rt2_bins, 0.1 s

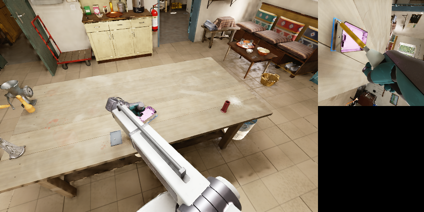R 643 78 155, -52 -62 -59, 82 -55 -16, 0, tips 37 65 102, 19 31 75, 6 29 74, -8 25 71, -21 27 71. Base. Camera 31 150 904, 65 -19 -73, -27 -96 0

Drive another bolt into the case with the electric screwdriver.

0 136 126 133 118 136 134 255 128 128 128 128 128 128 128 128 128 128 128 128 128 128 128 128 128 128
